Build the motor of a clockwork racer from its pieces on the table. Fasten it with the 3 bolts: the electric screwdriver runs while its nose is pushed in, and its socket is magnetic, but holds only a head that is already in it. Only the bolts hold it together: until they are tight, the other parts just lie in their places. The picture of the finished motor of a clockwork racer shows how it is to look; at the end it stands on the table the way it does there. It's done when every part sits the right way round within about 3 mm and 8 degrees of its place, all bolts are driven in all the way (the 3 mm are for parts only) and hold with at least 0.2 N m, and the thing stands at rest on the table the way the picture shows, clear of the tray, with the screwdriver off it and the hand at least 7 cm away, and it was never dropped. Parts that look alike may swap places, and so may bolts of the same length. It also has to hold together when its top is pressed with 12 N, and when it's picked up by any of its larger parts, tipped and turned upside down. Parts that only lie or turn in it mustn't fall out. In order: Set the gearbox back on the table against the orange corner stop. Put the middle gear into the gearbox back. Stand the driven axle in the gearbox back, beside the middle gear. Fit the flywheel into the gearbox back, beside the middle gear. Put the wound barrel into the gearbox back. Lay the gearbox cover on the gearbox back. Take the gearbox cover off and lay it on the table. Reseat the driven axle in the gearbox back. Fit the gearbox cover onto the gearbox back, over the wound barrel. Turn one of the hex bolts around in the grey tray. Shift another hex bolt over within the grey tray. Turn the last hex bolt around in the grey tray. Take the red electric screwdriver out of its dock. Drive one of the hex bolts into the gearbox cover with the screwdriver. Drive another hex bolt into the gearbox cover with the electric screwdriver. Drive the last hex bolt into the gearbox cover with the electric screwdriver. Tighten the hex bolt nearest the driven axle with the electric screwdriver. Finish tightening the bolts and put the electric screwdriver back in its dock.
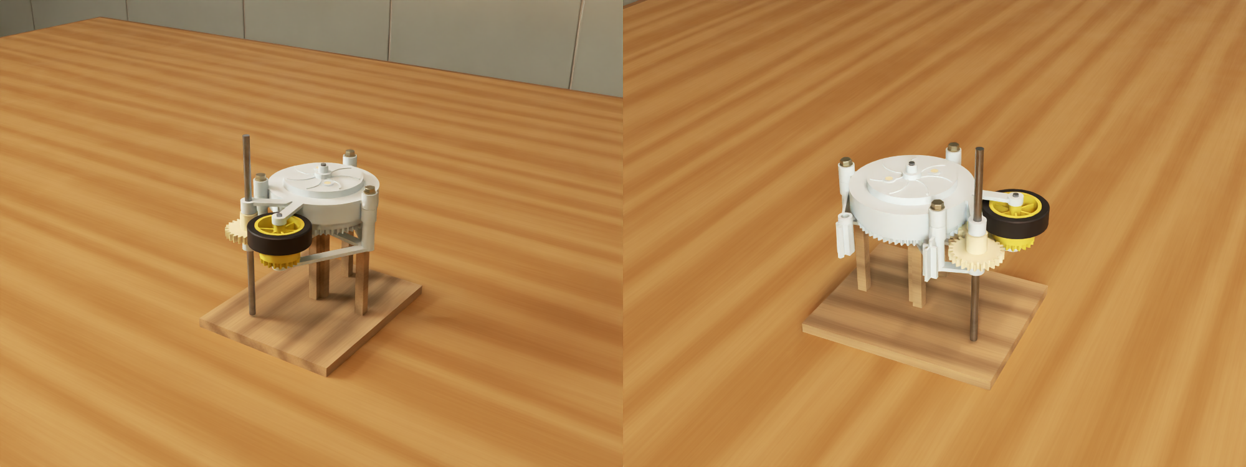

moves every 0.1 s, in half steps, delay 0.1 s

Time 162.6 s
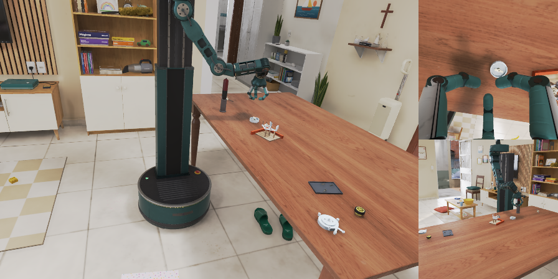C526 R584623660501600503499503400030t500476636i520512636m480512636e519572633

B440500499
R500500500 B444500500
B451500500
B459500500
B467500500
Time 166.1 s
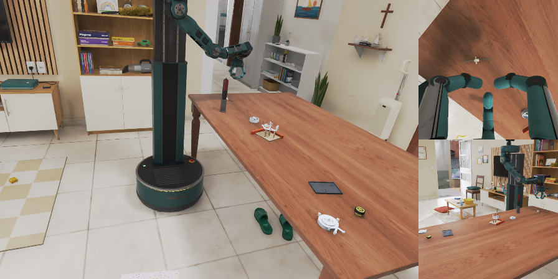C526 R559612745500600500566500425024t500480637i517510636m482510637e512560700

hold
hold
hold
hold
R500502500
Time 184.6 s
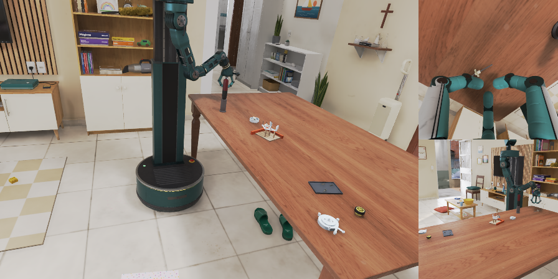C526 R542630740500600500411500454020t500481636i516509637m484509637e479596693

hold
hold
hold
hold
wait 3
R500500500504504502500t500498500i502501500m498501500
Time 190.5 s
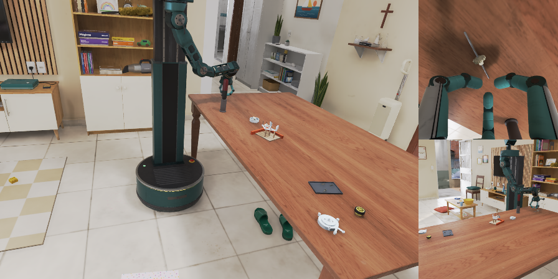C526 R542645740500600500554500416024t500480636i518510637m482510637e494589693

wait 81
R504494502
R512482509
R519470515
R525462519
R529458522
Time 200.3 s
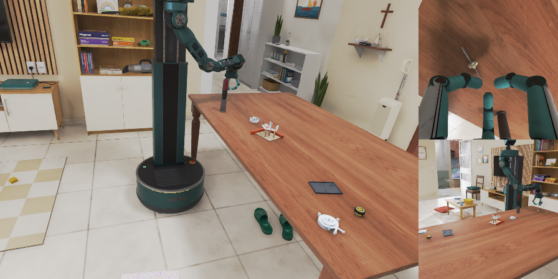C526 R551633742500600499554500416024t500480636i518510637m482510637e504582693

B556500500
B561500500
B562500500
B560500500
B554500500
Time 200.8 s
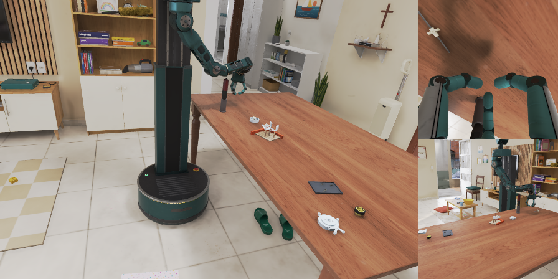C526 R561633712500600500554500416024t500480636i518510637m482510637e514582664

B547500500
B537500500
B525500500
B511500500
hold
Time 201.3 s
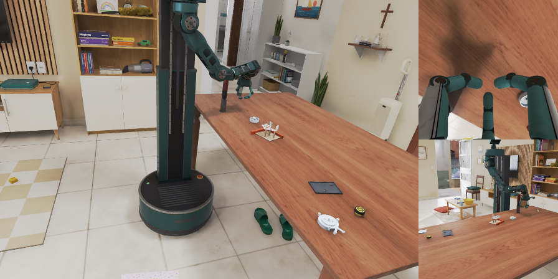C526 R569633689500600500554501416024t500480636i518510637m482510637e521582642

hold
hold
hold
hold
hold
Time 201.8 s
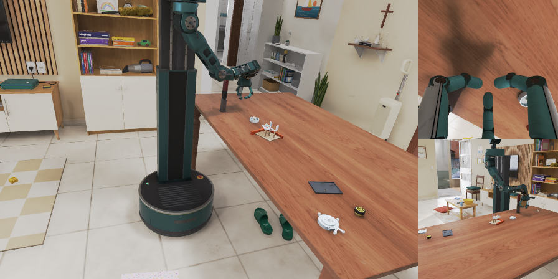C526 R568633690500600500554500416024t500480636i518510637m482510637e521582642

hold
hold
hold
hold
hold
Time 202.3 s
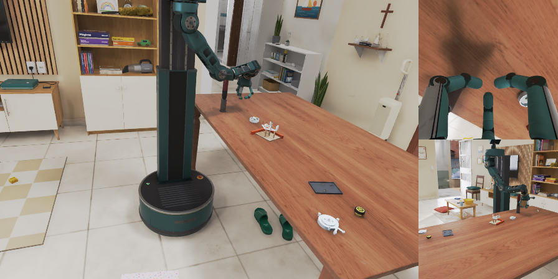C526 R568633689500600500554500416024t500480636i518510637m482510637e521582642

R498500502 B500500503
R496500506500498500500 B500500509
R493500514500496500500 B500500516
R491500517500496500500 B500500522
R488500519500494500500 B500500527
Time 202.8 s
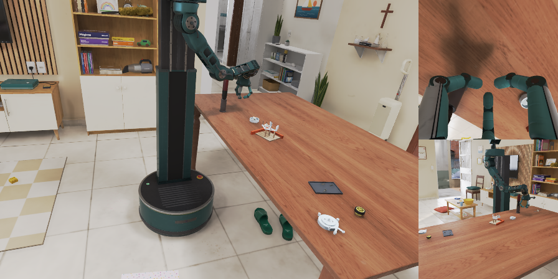C526 R566633693500600500557500418024t500480636i518510637m482510637e521582644

R488500517500494500500 B500500532
R488498517500496500500 B500500538
R487500516500496500500 B500500543
R487500516500494500500 B500500548
R487500514 B500500553
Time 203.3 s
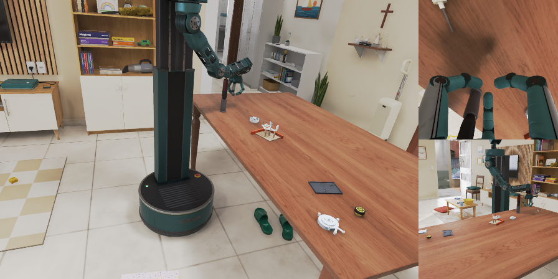C526 R554633710499600500571500429024t500480636i518510637m482510637e518581653

R486500513500496500500 B500500558
R486500512500496500500 B500500562
R488500511500496500500 B500500566
R488500508500496500500 B500500569
R488498507500496500500 B500500573
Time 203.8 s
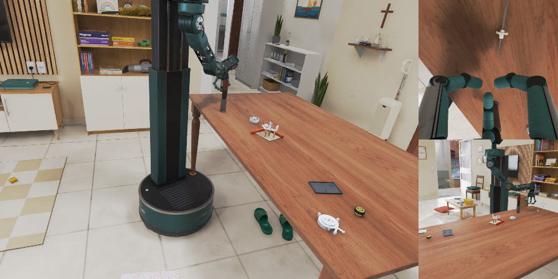C526 R530633730500600500587500450024t500480636i518510637m482510637e510580666

R487498507500496500500 B500500576
R488500504 B500500578
R491500503500498500500 B500500580
R493500502 B500500582
R493500502501498501500 B500500584
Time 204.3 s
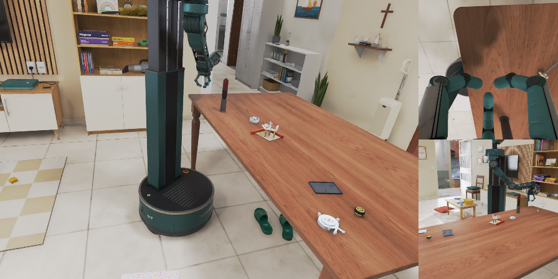C526 R496633746500600499598500480024t500480636i518510637m482510637e497580678

R494500500 B500500584
R494500500500498500500 B500500585
B500500585
B500500585
B500500584
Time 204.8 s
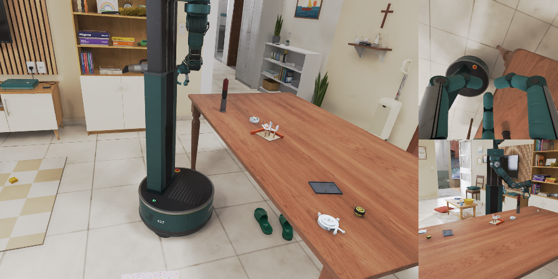C526 R457633749500600499599501514024t500480636i518510637m482510637e481579686

B500500582
R504500500 B500500581
B500500580
R506500500500502500500 B500500577
R509498502 B500500574
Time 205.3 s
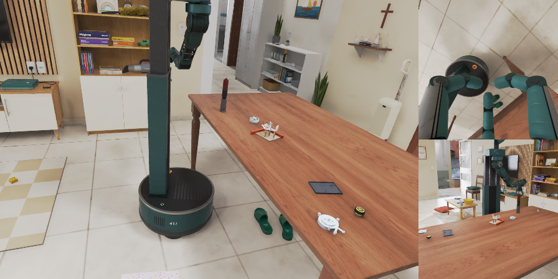C526 R422633741500600499590500544024t500480636i518510637m482510637e464579688

R509498505500502500500 B500500570
R509500505502504500500 B500500567
R510500506 B500500563
R512500506500504500500 B500500559
R513500509 B500500555
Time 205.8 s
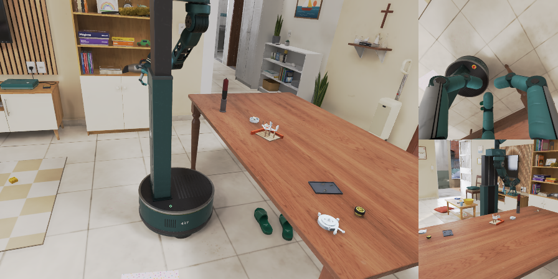C526 R398633727500600500577500564024t500480636i518510637m482510637e451580686

R513500509500504500500 B500500550
R513500510500504500500 B500500545
R514500513500504500500 B500500539
R515500514500504500500 B500500534
R514500512500506500500 B500500529
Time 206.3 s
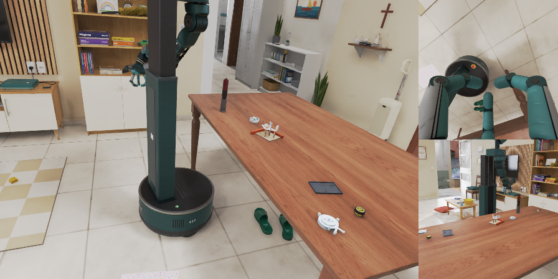C526 R385633716500600500567500574024t500480636i518510637m482510637e443581683

R513500512500506500500 B500500523
R514500515500504500500 B500500517
R516500516500504500500 B500500511
R516500516500506500500 B500500506
R514498515500506500500
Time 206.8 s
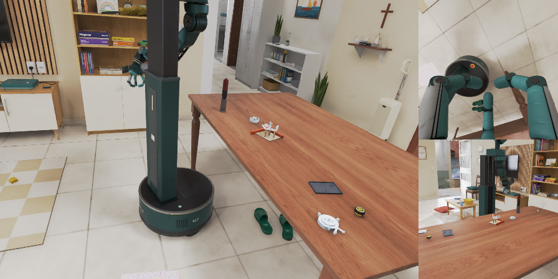C526 R382633713500600500564500577024t500480636i518510637m482510637e442581682

R513498513500504500500
R510500508500502500500
R505500504
hold
hold
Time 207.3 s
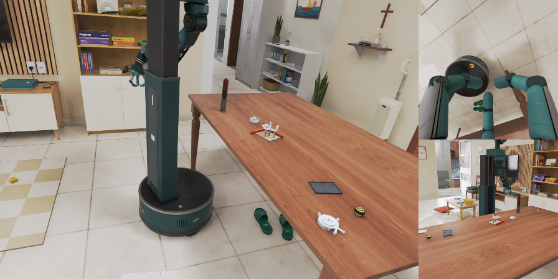C526 R385633716500600500566500575024t500480636i518510637m482510637e443582683

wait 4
E499500
E488500
E466500
E438500
E409500
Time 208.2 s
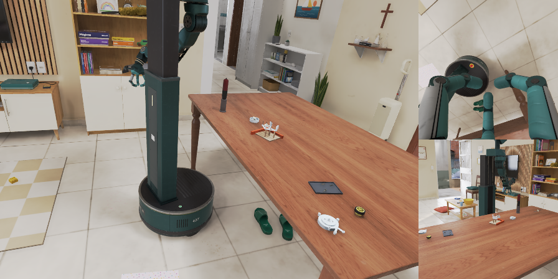C526 R385633716500600500566500575024t500480636i518510637m482510637e443582683

E383500
E362500
E346500
E336500
E333500
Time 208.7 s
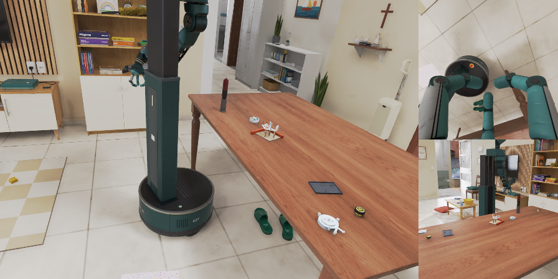C526 R385633716500600500566500575024t500480636i518510637m482510637e443582683

E338500
E349500
E367500
E390500
E417500
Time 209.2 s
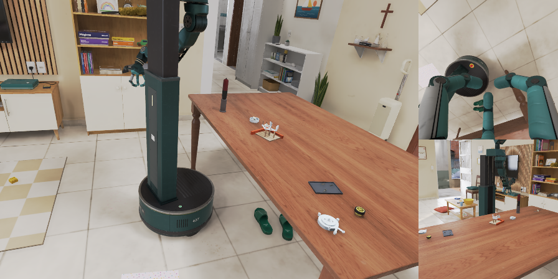C526 R385633716500600500566500575024t500480636i518510637m482510637e443582683

E448500
hold
hold
hold
hold
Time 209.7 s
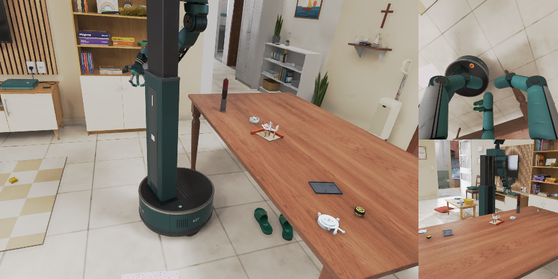C526 R385633716500600500566500575024t500480636i518510637m482510637e443582683

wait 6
R506500506500502500500
R517498521500504500500
R532496536500506500500
R547498551502510500500
R560502564502514498500
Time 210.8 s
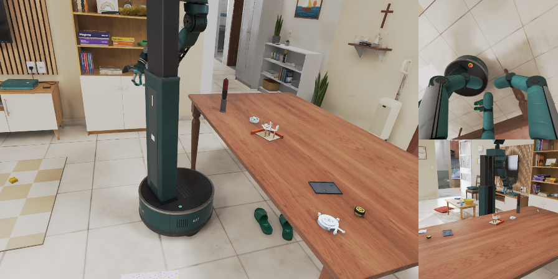C526 R389633722500600500569500572024t500480636i518510637m482510637e445582685

R568504566500514498500
R572504566500514498500
R576504563502516498500
R581504559502516498500
R583504555502514500500
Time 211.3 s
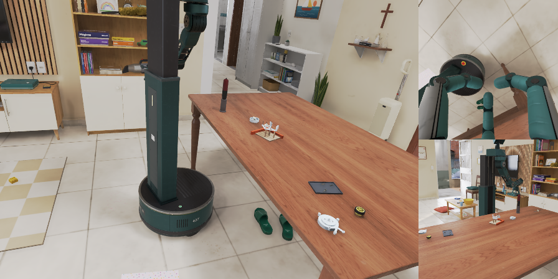C526 R409634739501600501579499562024t500480636i518510637m482510637e454582692

R585504553500514500500
R587506547500516498500
R589506545502516498500
R592506539502516498500
R594506534500516498500
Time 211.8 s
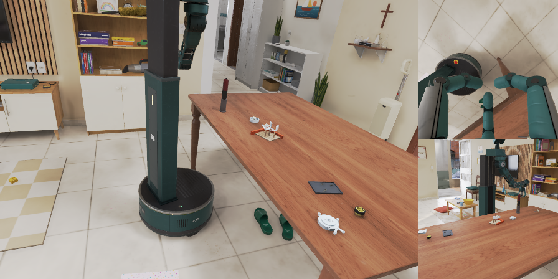C526 R433635753502600501587498550024t500480636i518510637m482510637e465582697

R594508530500514498500
R597508528500514498500
R597508522500516500500
R597508516500516500500
R598510510500516498500
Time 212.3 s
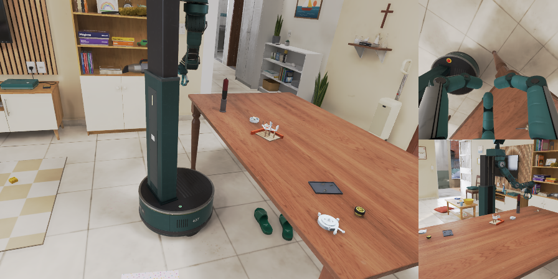C526 R460637760502600501593498536024t500480636i518510637m482510637e478581700

R600512506500516498500
R600512502500514500500
R602512498500514500500
R603512492500516500500
R601512486500516500500
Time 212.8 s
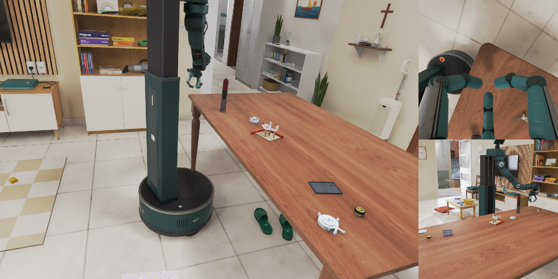C526 R487641761502600500597498522024t500480636i518510637m482510637e491581700

R597510482500516500500
R595512480500516498500
R594514475500516498500
R592516471500516500500
R592516465500516502500
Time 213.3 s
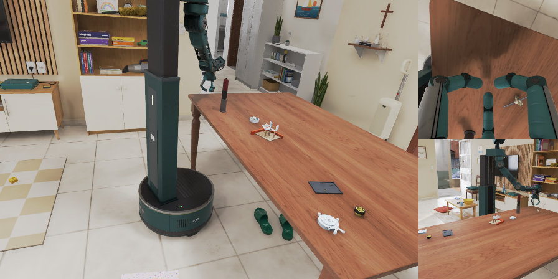C526 R514644755501600500600499507024t500480636i518510637m482510637e504582696

R590516461500516500500
R585518457500516500500
R573518456500514500500
R562520462500512500500
R544524471500508500500
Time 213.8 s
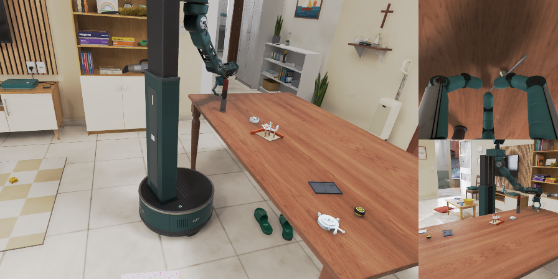C526 R536649744500600500600500493024t500480636i518510637m482510637e515582690

R527532484
R512538493498502500500
R504534498
R500522500
R500510500
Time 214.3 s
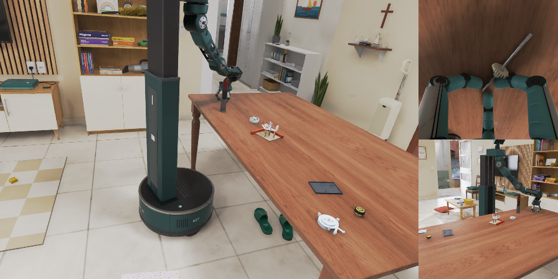C526 R542658741499600500599500489024t500480636i518510636m482510636e520579690

hold
Rt500504500i497498500m503498500
Rt500503499i497498499m503498499
Rt500505498i494496497m506496497
Rt500506497i492495495m508495495
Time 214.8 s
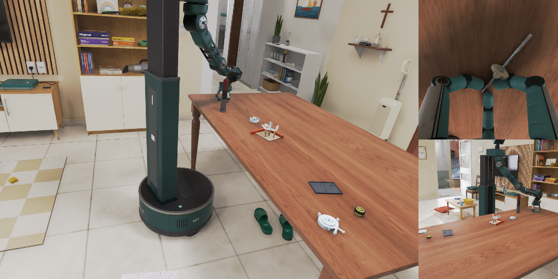C526 R542658741500600500599500489019t500482635i516509635m485509635e521578691

R498504498
Rt500504499
Rt500503499i497498499m503498499
Rt500503500i497498500
Rm503498500
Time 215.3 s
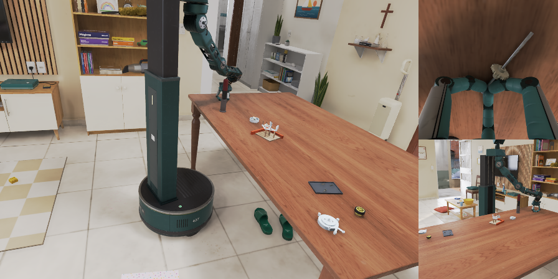C526 R542658741500600500599500489004t500488633i508505631m492505632e521578691

Rt500504500i497498500m504498499
Rt500504499
Ri497498499
Rt500502500i500500501m501500500
hold
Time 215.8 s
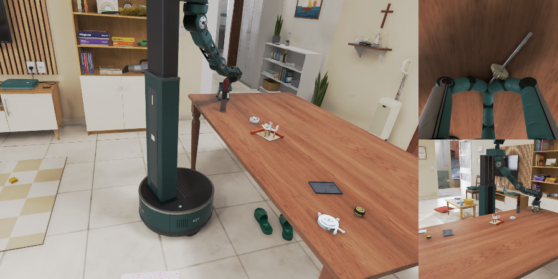C526 R542658741500600500599500489002t500489634i507504633m492504633e521578691

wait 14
Ri499499500
hold
Rm501500500
hold
hold
hold
hold
hold
hold
hold
hold
hold
hold
R500494500
R502484500
R504476502502498498500t500503499m502499499
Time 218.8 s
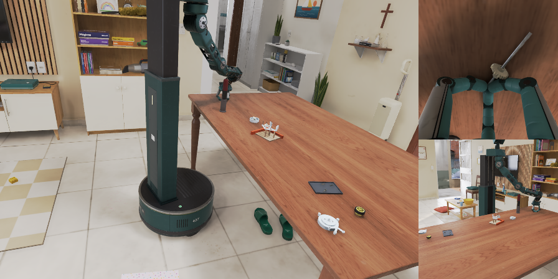C526 R542658741500600500599500490003t500488635i508504634m492505634e520578690

R506474504504494498500i498499499
R517470511510488495500i498499499
R535464520517480489500
R557462523521470483500
R577460525525464479500
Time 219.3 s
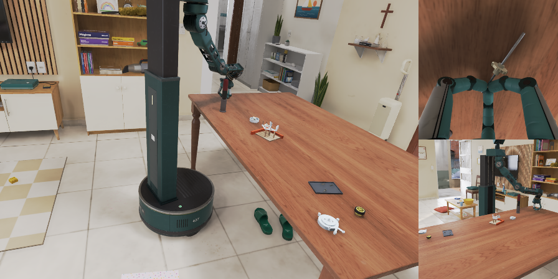C526 R546650744504600507600496499003t500489635i508504635m492505635e520580689

R587464515521466475500
R592466499516472473500
R593470485510478473500
R592474473506484470500
R588478465502490472500
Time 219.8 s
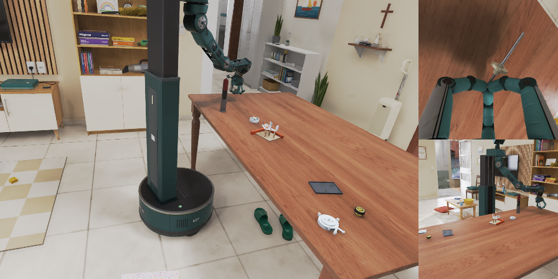C526 R570640746521594528593472524003t500489635i508504635m492505635e527575688

R587482457498494474500
R585480453496496474500
R579482447494498474500
R576482440492500473500
R572480438491502475500
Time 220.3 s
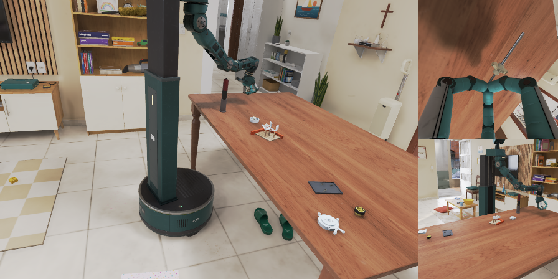C526 R594634734542586528581450531003t500489635i508504635m492505635e532575682

R568478436491502475500
R566478434489504477500
R562480428487506477500
R558478425485506477500
R555478423485506479500
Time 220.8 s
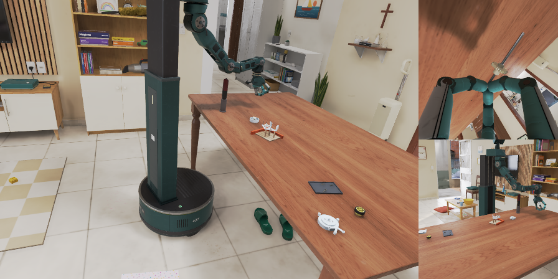C526 R614628715561577519569437535003t500489635i508504635m492505635e535577676

R551474419485506479500
R545474415483508481500
R541476416483508481500
R537474416481510481500
R531472414481510483500
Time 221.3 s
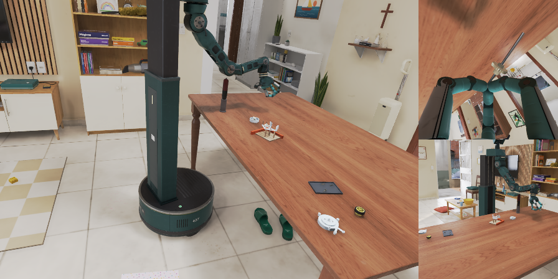C526 R628621692575566505559430541003t500489635i508504635m492505635e536580669

R527470411481510483500
R521472409479510483500
R515470409479512485500
R511470409479512487500
R505472408477512487500
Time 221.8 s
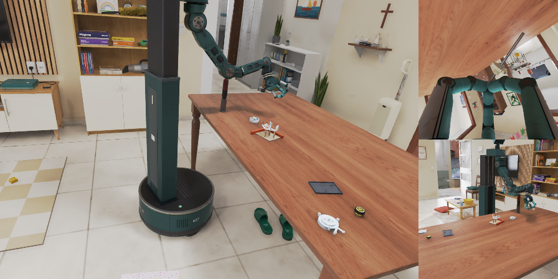C526 R635613667584553486552430549003t500489635i508504635m492505635e535583662

R502470406475514488500
R493472407473516490500
R487474409473516490500
R479476409472514492500
R473476408470516494500
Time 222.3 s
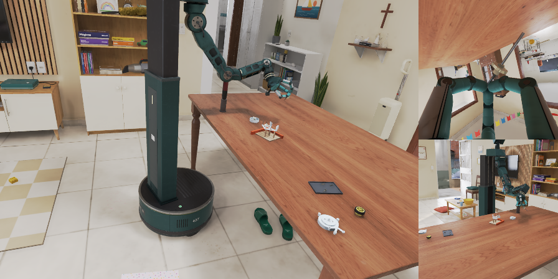C526 R634605641585538465552438558002t500489635i508504635m492505635e532586656

R463480412468518498500
R455486415466518502500
R445492421462518506500
R438498426459520510500
R430510436457522516500
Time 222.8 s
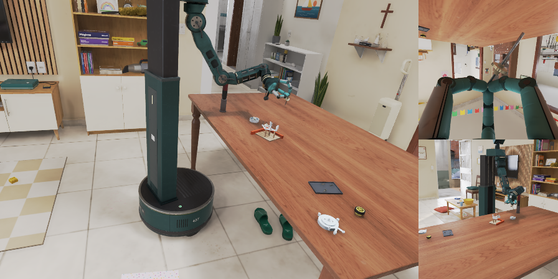C526 R623600616578524443562458567002t500489635i508504635m492505635e525591651

R421522449455522521500
R426530466459518524500
R435534480465516522500
R455542489475512515500
R476548497488506507500
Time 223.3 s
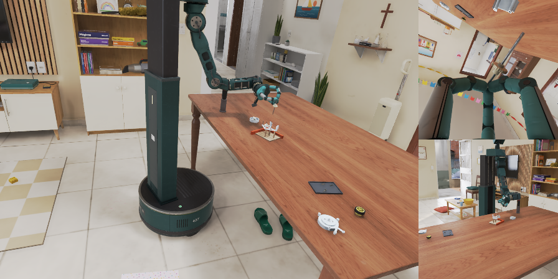C526 R603605603563511423577497563002t500489635i508504635m492505635e515596649

R492544500
R498534500500502502500
R500518500
R500506500
hold
